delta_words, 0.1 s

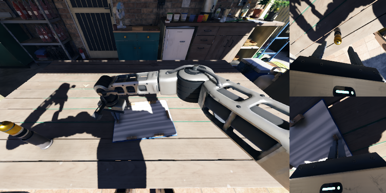R -144 440 267, 0 100 0, -99 0 16, 5. L -457 240 145, 0 100 0, 71 0 -70, 68. Base. Head 1 47. Camera 481, 0 73 68, 100 0 0

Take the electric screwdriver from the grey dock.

R right 0 cw 5 close 5 E500500
